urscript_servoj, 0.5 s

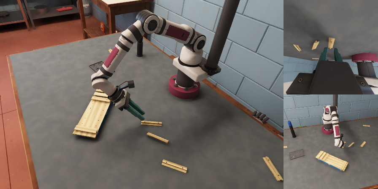R joints 0 58 81 -5 96 -6, 337 95 54, -57 40 -72, -58 -81 1, 22. Camera 667 580 685, -42 -63 -66, -85 53 4
servoj([0.0066, 1.0160, 1.4218, -0.0848, 1.6677, -0.1071])
rq_move(184)

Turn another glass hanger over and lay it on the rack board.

servoj([0.0081, 1.0702, 1.3989, -0.0611, 1.6449, -0.1160])
